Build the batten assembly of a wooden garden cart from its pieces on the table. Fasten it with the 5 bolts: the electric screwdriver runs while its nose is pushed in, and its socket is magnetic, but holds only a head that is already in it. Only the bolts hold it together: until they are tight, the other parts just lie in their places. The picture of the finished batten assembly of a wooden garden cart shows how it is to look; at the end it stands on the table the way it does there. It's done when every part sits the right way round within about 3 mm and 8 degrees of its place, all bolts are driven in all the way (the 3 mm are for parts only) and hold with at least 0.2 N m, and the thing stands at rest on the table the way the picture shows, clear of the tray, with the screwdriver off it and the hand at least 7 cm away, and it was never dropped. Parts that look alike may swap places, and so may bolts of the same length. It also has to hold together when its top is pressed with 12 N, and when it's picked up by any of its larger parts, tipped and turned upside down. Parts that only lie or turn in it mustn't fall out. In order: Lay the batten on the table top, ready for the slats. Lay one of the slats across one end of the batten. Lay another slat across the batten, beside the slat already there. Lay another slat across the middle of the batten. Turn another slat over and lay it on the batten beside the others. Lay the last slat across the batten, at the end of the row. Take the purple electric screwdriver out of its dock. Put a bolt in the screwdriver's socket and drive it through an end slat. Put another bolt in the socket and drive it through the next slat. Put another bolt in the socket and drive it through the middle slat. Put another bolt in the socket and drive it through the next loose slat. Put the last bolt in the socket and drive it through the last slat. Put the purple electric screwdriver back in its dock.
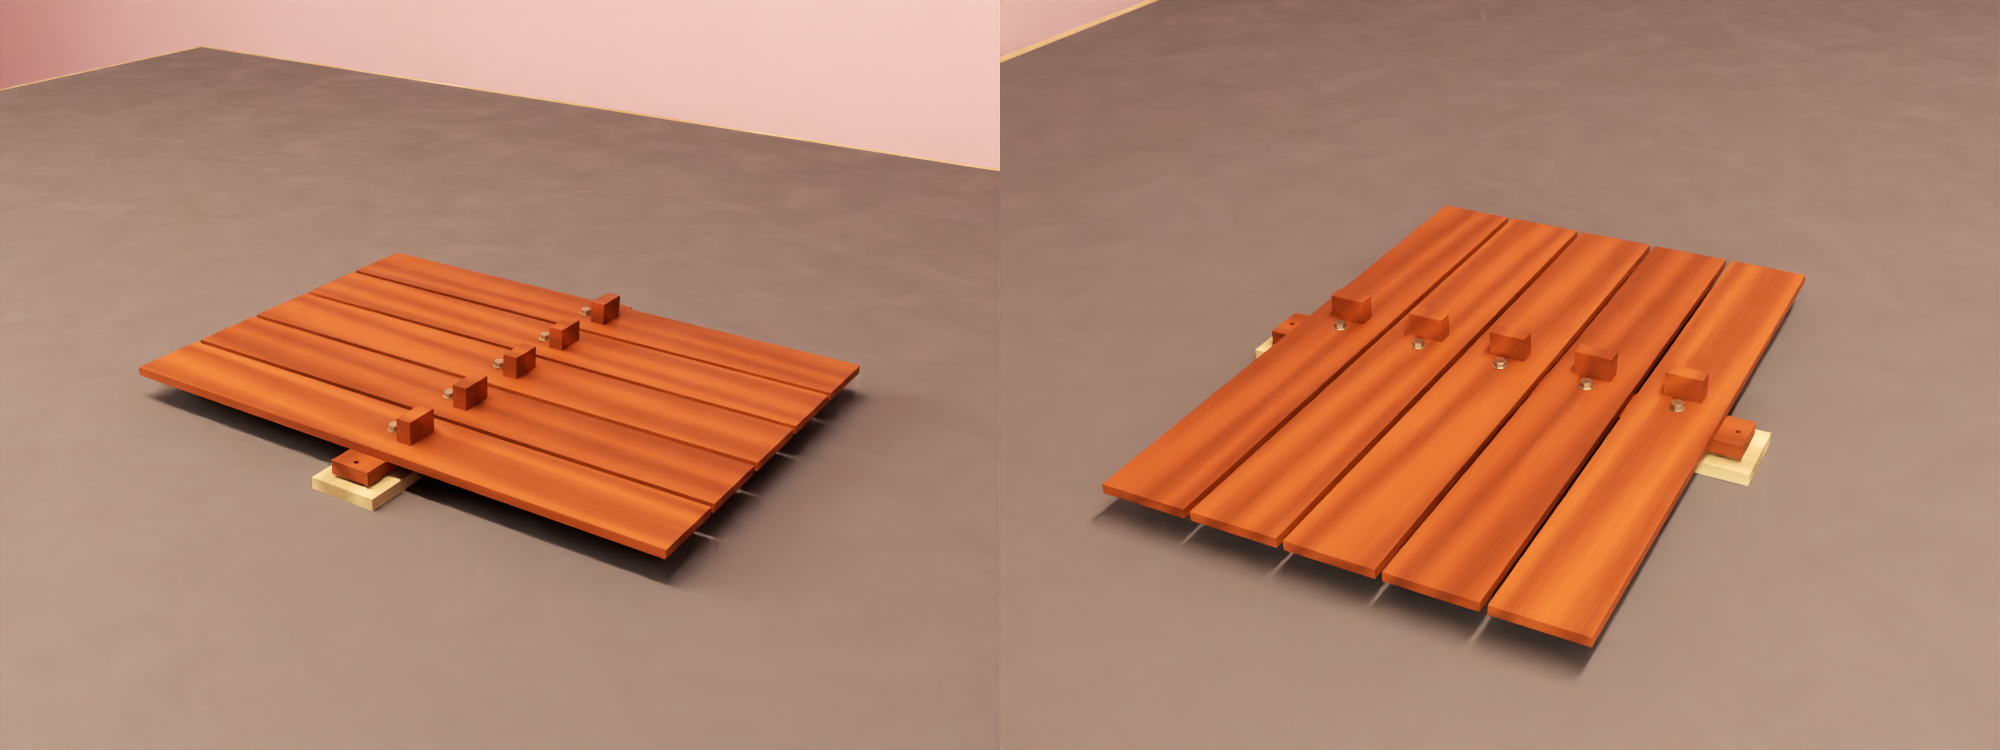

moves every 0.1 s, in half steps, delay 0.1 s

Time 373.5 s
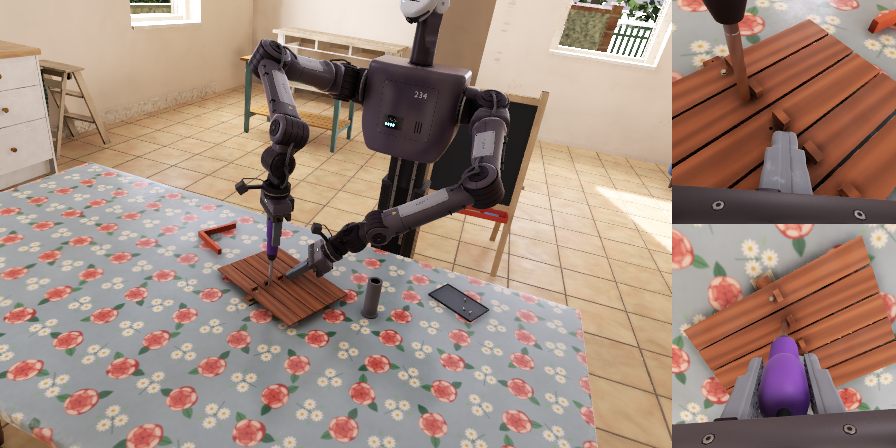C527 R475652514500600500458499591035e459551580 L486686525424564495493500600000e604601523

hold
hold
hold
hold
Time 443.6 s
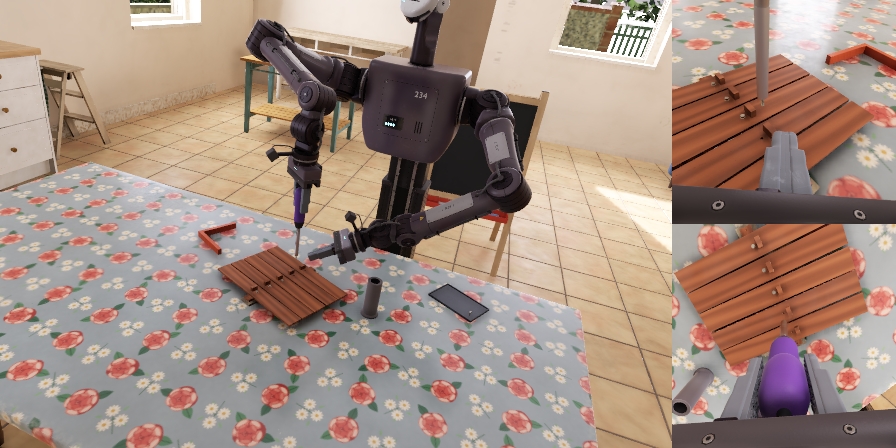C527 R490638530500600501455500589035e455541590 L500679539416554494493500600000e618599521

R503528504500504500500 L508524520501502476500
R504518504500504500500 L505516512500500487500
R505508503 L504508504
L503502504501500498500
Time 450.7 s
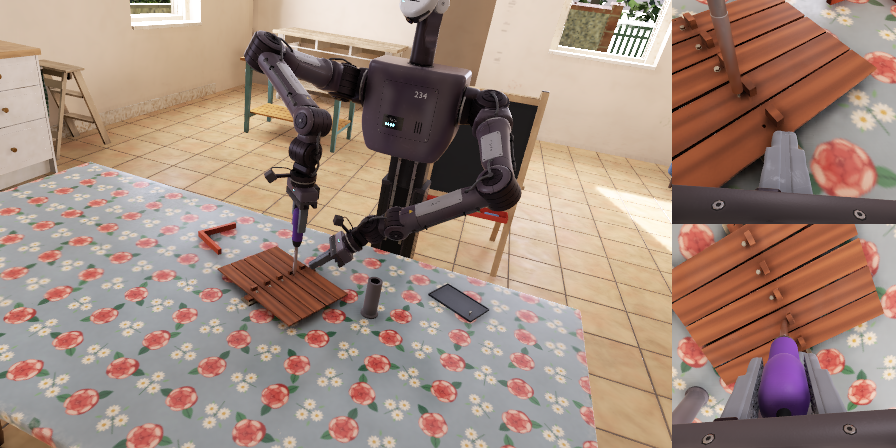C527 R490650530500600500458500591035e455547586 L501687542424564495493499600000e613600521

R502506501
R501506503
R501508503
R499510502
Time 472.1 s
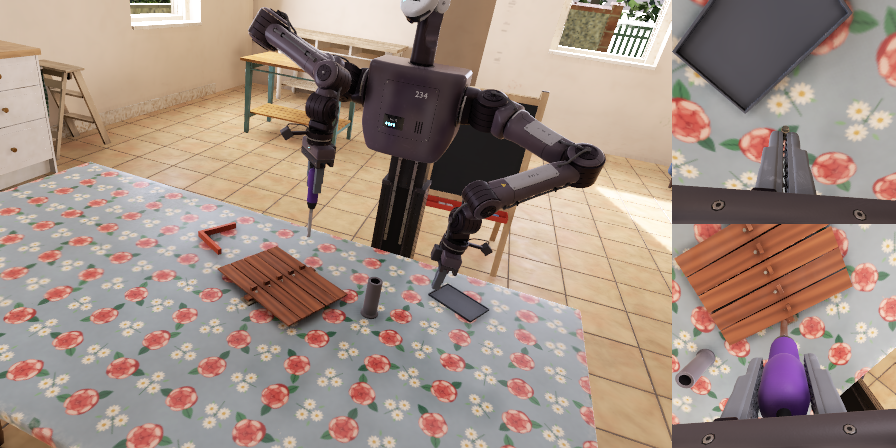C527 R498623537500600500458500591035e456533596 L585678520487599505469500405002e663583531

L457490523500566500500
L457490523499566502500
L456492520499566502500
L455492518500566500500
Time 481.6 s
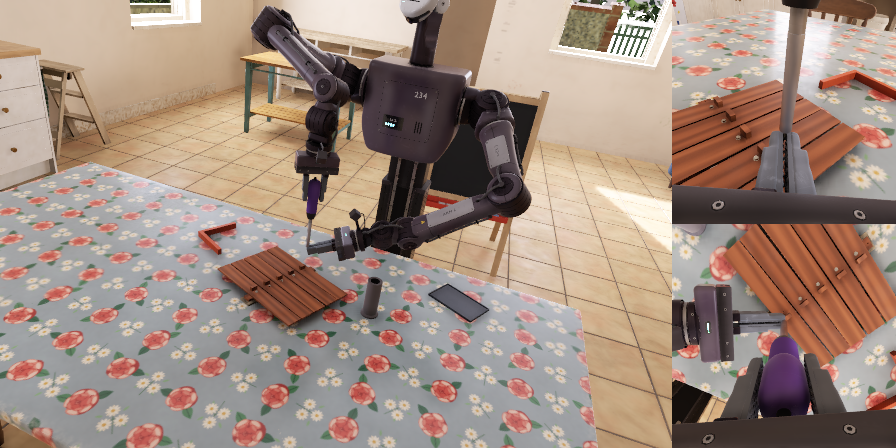C527 R498631538499600500403499476035e458532594 L498671537405532494493500600002e622605524

R504498502500518500500
R504498502500530500500
R502498501500528500500
hold
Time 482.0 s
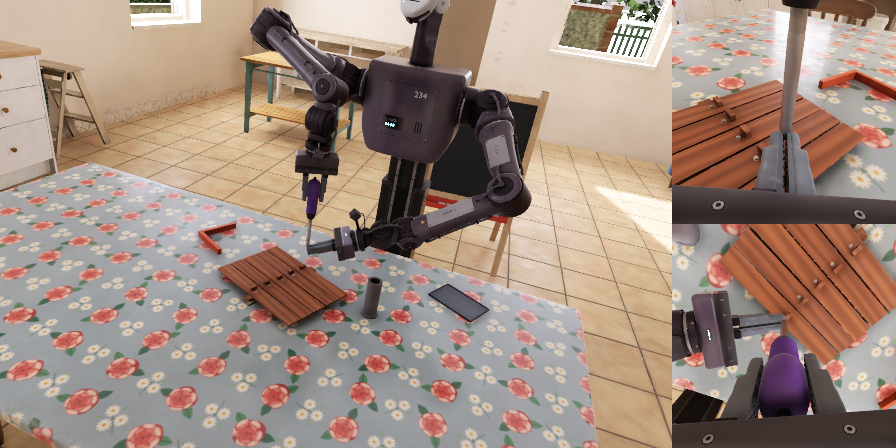C527 R498631538499600500400499494035e457533594 L498671537405532494493500600002e622605524

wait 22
L502498501500500500514
L502498501500500500511
hold
hold
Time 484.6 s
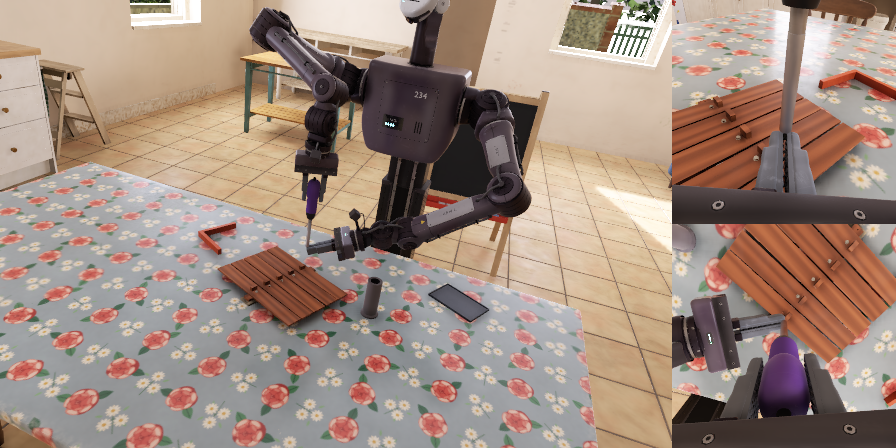C527 R498631538499600500400499495035e457533594 L497671537405532494493500600007e622605524

hold
hold
L505500503
L510498503
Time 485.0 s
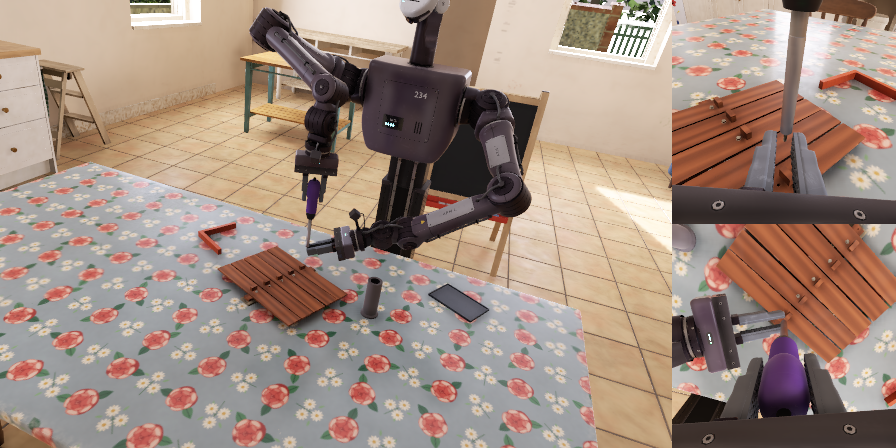C527 R498631538499600500400499495035e457533594 L498671537405532494493500600013e622605524

L516496504499500497500
L521498506501500494503
R504500502 L522510509502500487495
R504506502 L517526515501500480500
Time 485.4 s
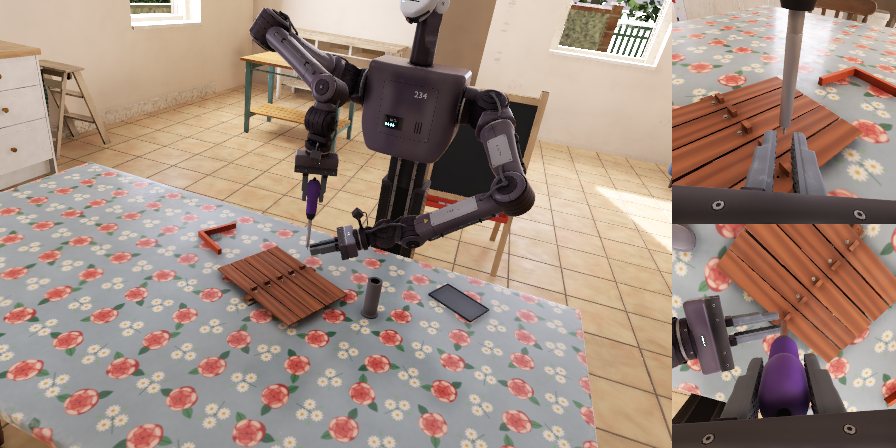C527 R498631538499600500400499495035e457533593 L502672538407537494493499600013e625603523

R501514503500498500500 L506538519500500473487
R501524503500496500500 L497542519501500471500
R500532504500494500500 L493538514502500479500
R500534504498492499500 L495528509500500487500
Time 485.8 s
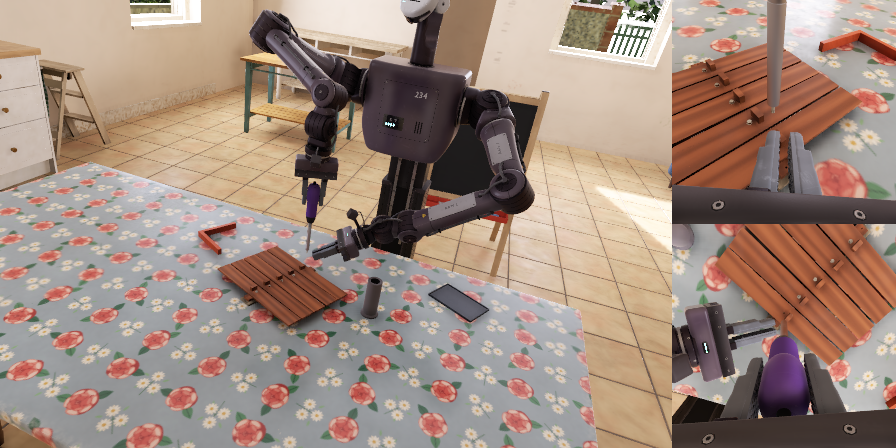C527 R498637538499600500400499492035e457536591 L501680542416553494493500600000e620602522

R503530504498494499500 L500516504499500493500
R504522504500496500500 L503506504
R503512504
hold
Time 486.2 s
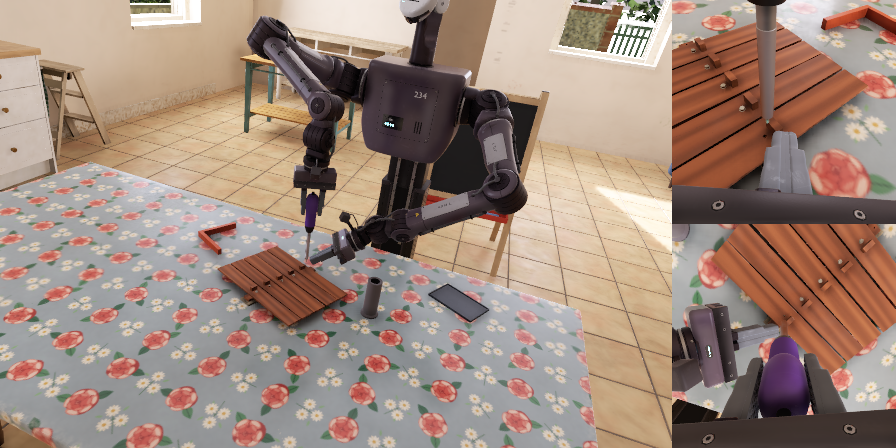C527 R498643538500600500401500488035e456538590 L501683542417556494493500600000e618603522

R502498501
hold
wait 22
R502502501 L501500503
R501514498 L499504502
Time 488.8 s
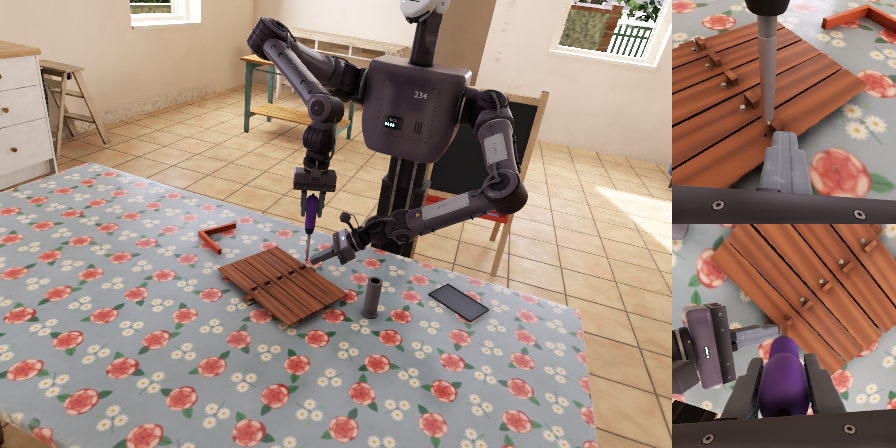C527 R498643538500600500401500488035e457539590 L501683542417556494493500600000e618603522

R502522496e498524486 L499510502
R503522499 L502516501
R502514501e496522491 L504516502
R503506504 L503512504
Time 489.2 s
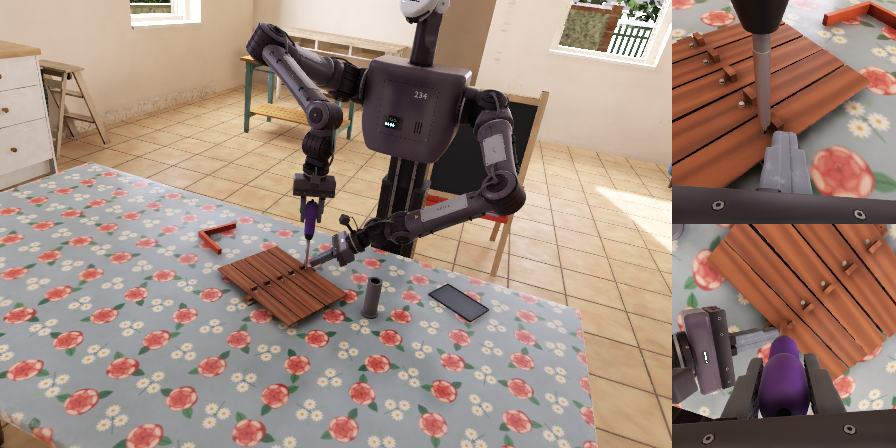C527 R498649538500600500401500488035e456543588 L501686542417556494493500600000e617604523

R503504504 L501506503
L502504501
R502502501
L502502501501500498500
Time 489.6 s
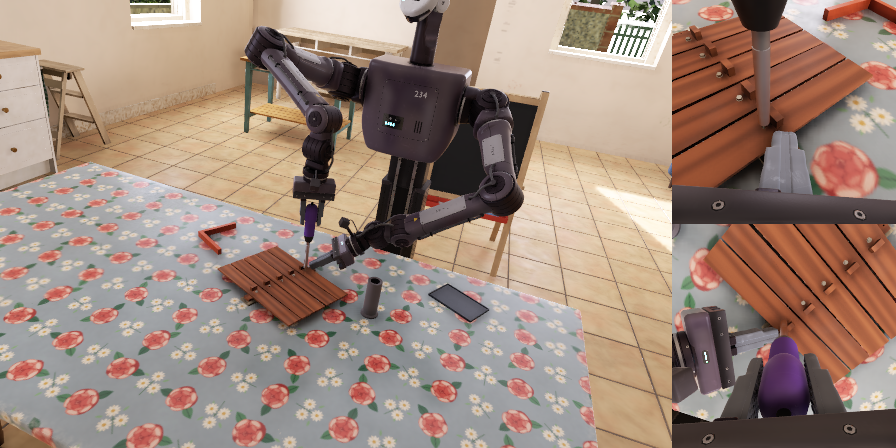C527 R498649538499600500401499488035e455544587 L501687542417556494493500600000e617605524

hold
hold
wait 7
R502500501
R502506501
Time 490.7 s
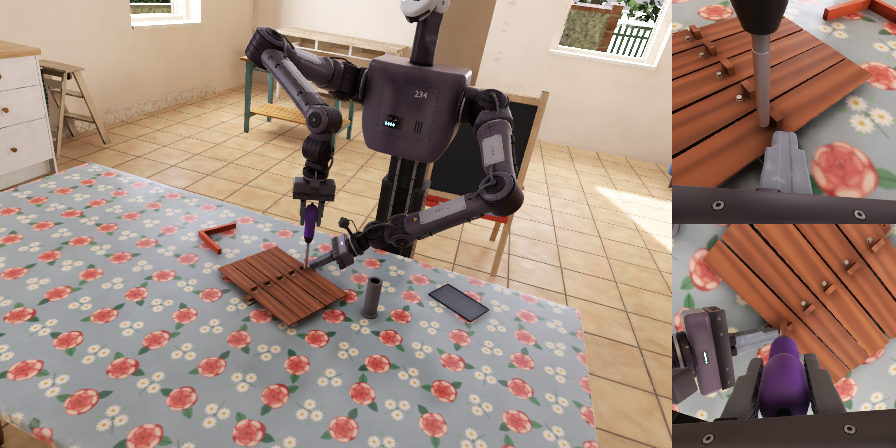C527 R498650538500600500401500488035e455544587 L501687542418556494493500600000e617605524

R502508501
R501508503
R501510503
hold
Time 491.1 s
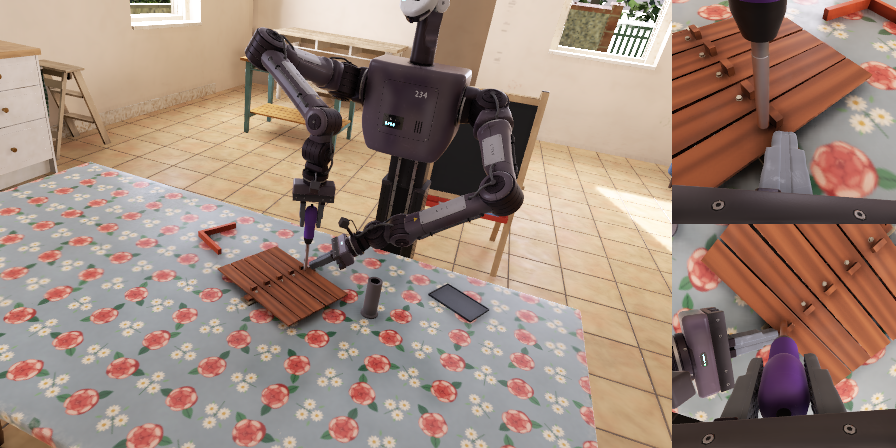C527 R498651538499600500401499488035e456545586 L501687542418556494493500600000e617605524

hold
R501506503
hold
R501508503
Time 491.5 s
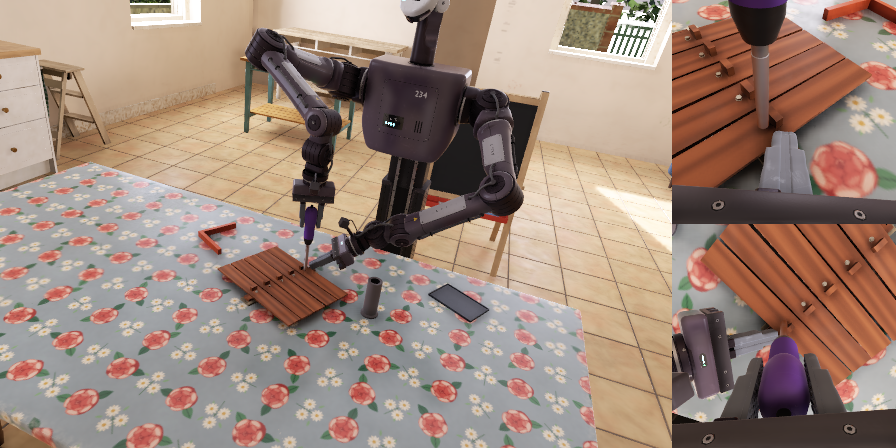C527 R498651538499600500401499488035e456545586 L501687542418556495493500600000e617605524

hold
hold
hold
hold
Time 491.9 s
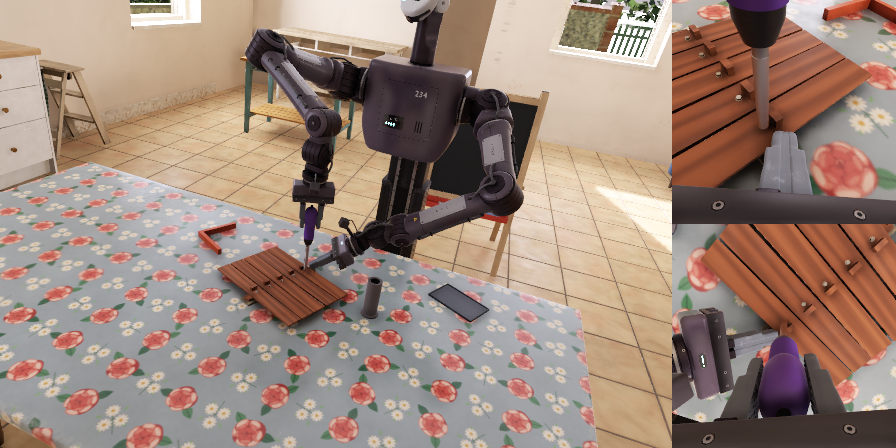C527 R498652538499600500401499488035e456546586 L501687542418556494493500600000e617605524

hold
hold
R501506503
hold
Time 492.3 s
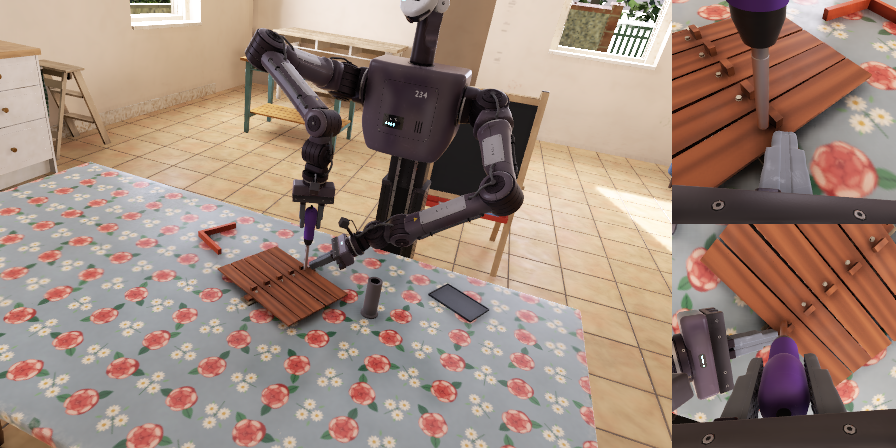C527 R498652538499600500401500488035e456546586 L501687542418556495493500600000e617605524

R501508503
hold
hold
hold
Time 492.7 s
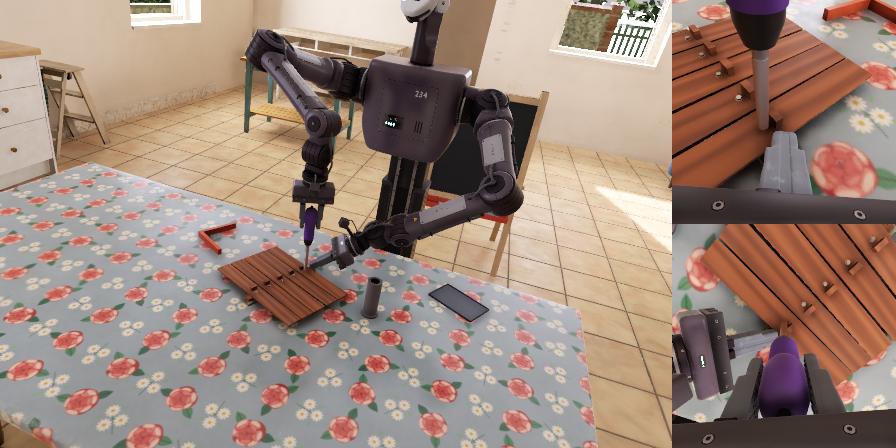C527 R498652538500600500401500488035e456546586 L501687542418556494493500600000e617605524

R501508503
hold
hold
hold
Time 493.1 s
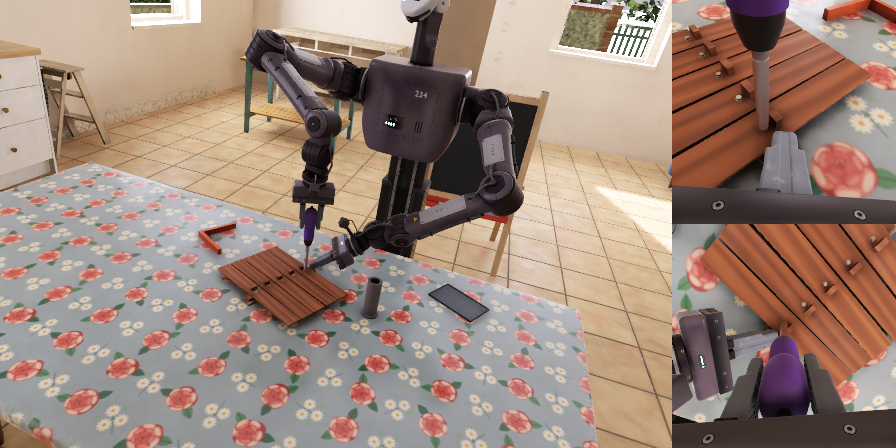C527 R498652538500600500401500488035e456546586 L501687542418556494493500600000e617605524

R499508502
hold
R501508503
hold
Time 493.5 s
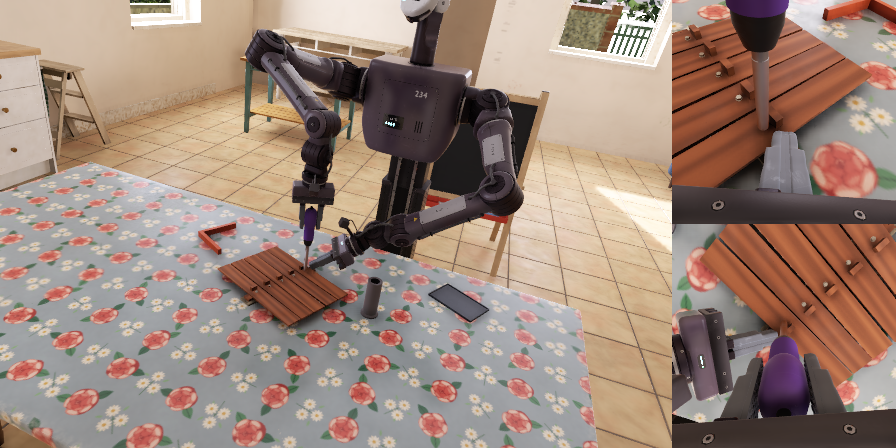C527 R498652538500600500401500488035e456546586 L501687542418556494493500600000e617605524

hold
hold
R501508503
hold
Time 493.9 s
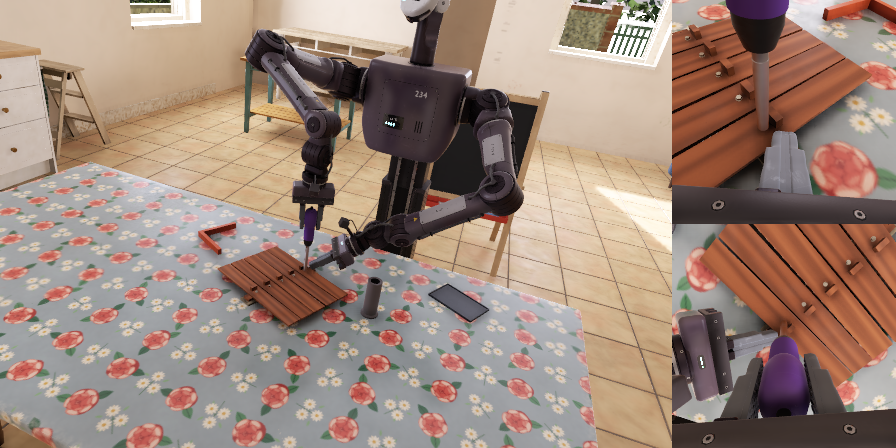C527 R498653538500600500401500488035e456546586 L501687542418556494493500600000e617605524

hold
R501508503
hold
R501508503
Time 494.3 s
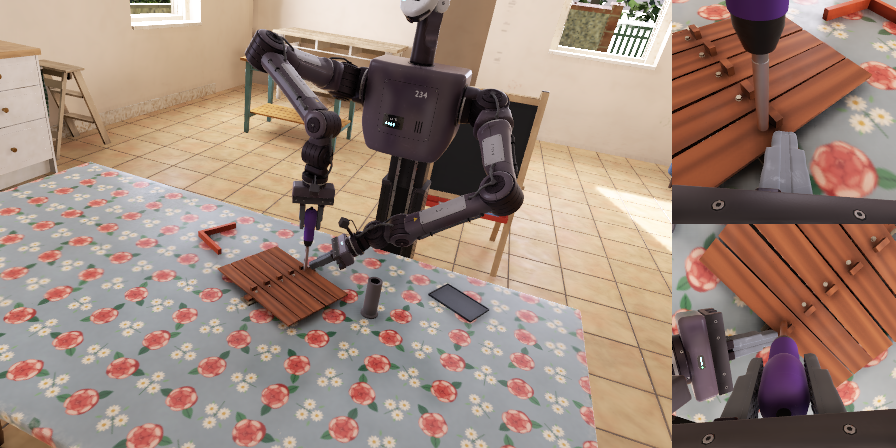C527 R498653538500600500401500488035e456546586 L501687542418556494493500600000e617605524

hold
hold
hold
hold
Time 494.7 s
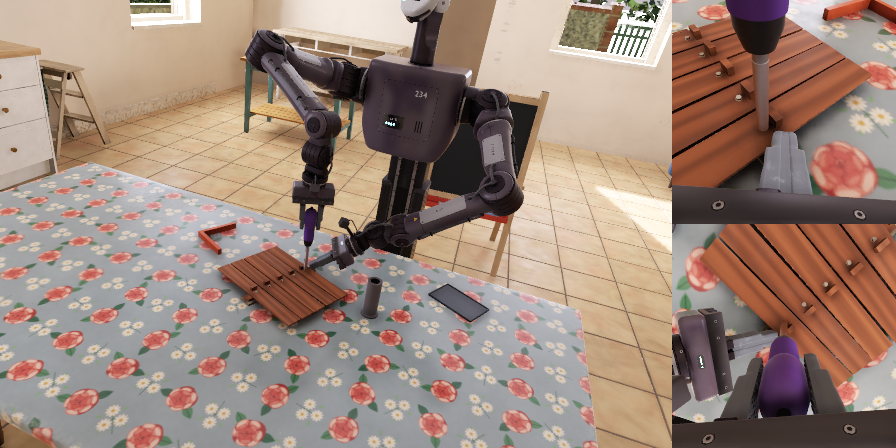C527 R498653538500600500401500488035e456546586 L501687542418556494493500600000e617605524

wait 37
R501508503
hold
hold
hold
hold
hold
hold
hold
hold
hold
hold
hold
hold
hold
R501506503
